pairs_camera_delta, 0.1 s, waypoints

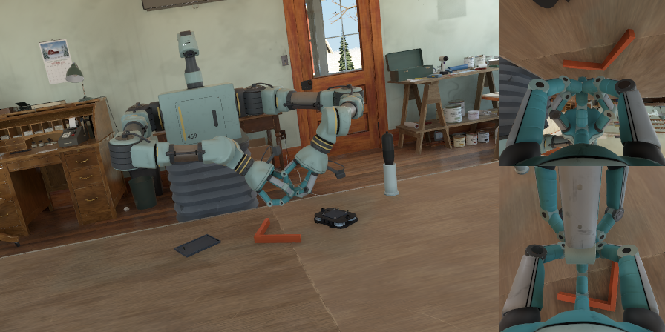R 122 90 1163, 83 56 5, -37 62 -69, 3, tips 0 -9 132, 8 5 132, -8 5 132. L 126 79 1161, -45 84 28, 34 46 -82, 0, tips 0 8 133, 7 -4 133, -7 -4 133. Base. Camera 1247, -15 -96 -24

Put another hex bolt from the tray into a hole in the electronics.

R: position x=+1 y=-1 z=+0 rotation rx=+0.4 ry=+0.1 rz=-0.4 grip=+1 thumb thumb_x=+0 thumb_y=-1 thumb_z=+0 index index_x=+0 index_y=+0 index_z=+0 middle middle_x=+0 middle_y=+0 middle_z=+0 | L: position x=+4 y=-5 z=-1 rotation rx=+0.2 ry=-0.4 rz=-0.5 grip=+1 thumb thumb_x=+0 thumb_y=-4 thumb_z=-2 index index_x=-4 index_y=+2 index_z=-2 middle middle_x=+5 middle_y=+3 middle_z=-3 | base forward=+0 left=+0 turn_left=+0.0
